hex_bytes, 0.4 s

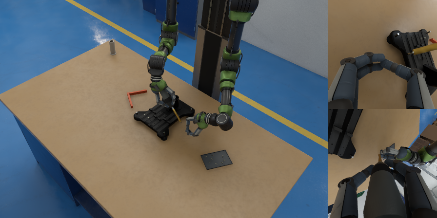R 54 1117 1150, 58 69 -44, 79 -60 11, 19, tips 0 -24 145, 12 13 146, -12 12 146. L 146 1244 1060, -68 74 -2, -40 -34 85, 0, tips 0 5 129, 12 -4 130, -12 -4 131. Base. Camera 1330, 1 71 70, 100 -2 0

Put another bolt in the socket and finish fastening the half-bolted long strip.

9DD6B363586B9B87B7F6980080080080080080080080080073A6297B08D968B8A6EF680086380C80079580E800797809800800800
